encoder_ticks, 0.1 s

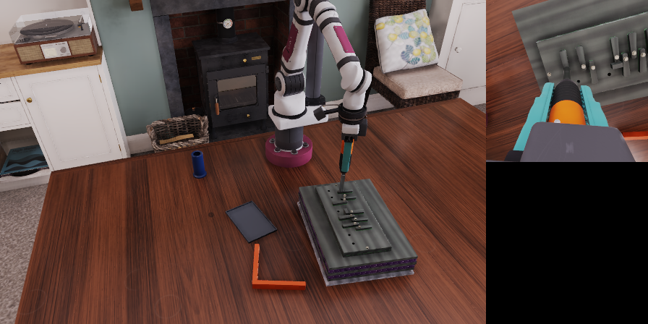R joints -7 14 112 -18 64 -74, 345 37 952, 0 -1 -100, 89 -45 0, 30. Camera 1127 -416 1604, -79 17 -59, 25 97 -5
1974,2208,3318,1846,2771,1210,30

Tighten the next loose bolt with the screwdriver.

1974,2206,3319,1846,2774,1208,0
